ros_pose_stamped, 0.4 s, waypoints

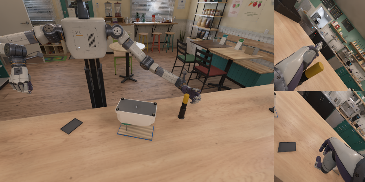R 469 -299 271, 0 -1 -100, 99 17 0, 8, tips 17 30 107, 18 64 108, 7 43 74, -10 40 66, -22 39 59. L 597 600 186, 71 -71 0, -71 -71 0, 0, tips 64 -96 80, 23 -80 105, 4 -84 111, -13 -78 106, -32 -68 91. Base. Camera 1192 96 687, -81 22 -55, 25 97 2
right_pose: {position: {x: 0.4694, y: -0.2988, z: 0.2714}, orientation: {x: 0.644, y: 0.765, z: -0.002, w: 0.002}}
right_gripper: {position: 0.0084}
right_thumb: {thumb_x: 0.0173, thumb_y: 0.0302, thumb_z: 0.1066}
right_index: {index_x: 0.0179, index_y: 0.0637, index_z: 0.1082}
right_middle: {middle_x: 0.0067, middle_y: 0.0434, middle_z: 0.0736}
right_ring: {ring_x: -0.0102, ring_y: 0.0400, ring_z: 0.0661}
right_little: {little_x: -0.0216, little_y: 0.0392, little_z: 0.0594}
left_pose: {position: {x: 0.5970, y: 0.5998, z: 0.1859}, orientation: {x: 0.653, y: -0.271, z: 0.653, w: 0.272}}
left_gripper: {position: 0.0000}
left_thumb: {thumb_x: 0.0642, thumb_y: -0.0960, thumb_z: 0.0800}
left_index: {index_x: 0.0230, index_y: -0.0801, index_z: 0.1051}
left_middle: {middle_x: 0.0045, middle_y: -0.0837, middle_z: 0.1107}
left_ring: {ring_x: -0.0128, ring_y: -0.0777, ring_z: 0.1057}
left_little: {little_x: -0.0317, little_y: -0.0685, little_z: 0.0909}
base: {forward: 0.0000, left: 0.0000, turn_left: 0.000}

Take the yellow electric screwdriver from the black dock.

right_pose: {position: {x: 0.4695, y: -0.2989, z: 0.2716}, orientation: {x: 0.644, y: 0.765, z: -0.002, w: 0.002}}
right_thumb: {thumb_x: 0.0175, thumb_y: 0.0302, thumb_z: 0.1059}
right_index: {index_x: 0.0179, index_y: 0.0636, index_z: 0.1081}
right_middle: {middle_x: 0.0067, middle_y: 0.0435, middle_z: 0.0738}
right_little: {little_x: -0.0214, little_y: 0.0392, little_z: 0.0595}
left_pose: {position: {x: 0.6104, y: 0.5692, z: 0.1803}, orientation: {x: 0.654, y: -0.271, z: 0.652, w: 0.271}}
left_thumb: {thumb_x: 0.0640, thumb_y: -0.0955, thumb_z: 0.0804}
left_index: {index_x: 0.0230, index_y: -0.0801, index_z: 0.1050}
left_middle: {middle_x: 0.0045, middle_y: -0.0839, middle_z: 0.1108}
left_ring: {ring_x: -0.0128, ring_y: -0.0779, ring_z: 0.1058}
left_little: {little_x: -0.0316, little_y: -0.0678, little_z: 0.0909}
